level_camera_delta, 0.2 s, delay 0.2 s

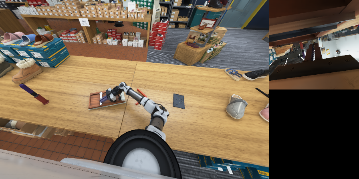R -281 647 418, -84 39 -37, 40 0 -92, 6. Base. Head 9 50. Camera 705, 0 77 64, 100 0 0

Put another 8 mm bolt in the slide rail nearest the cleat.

R492508500503499502494 B500500500
